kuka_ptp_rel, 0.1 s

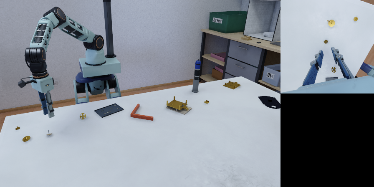R joints 51 53 35 69 -30 66 -135, 555 -326 127, 0 0 -100, -87 -50 0, 36. Torso joints 313. Base. Camera 1586 -223 663, -85 31 -43, 34 94 -1

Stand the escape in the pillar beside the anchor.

PTP_REL {A1 1.02, A2 -1.04, A3 -0.13, A4 2.42, A5 0.58, A6 -2.78, A7 2.14}
